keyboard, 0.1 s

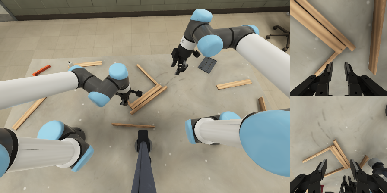R 171 613 488, -19 97 -13, 20 -9 -97, 59. L -111 740 351, 0 100 1, -15 1 -99, 30. Camera 844, 0 89 45, 100 0 0

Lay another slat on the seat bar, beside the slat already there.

L> a3 f3 s2 q1
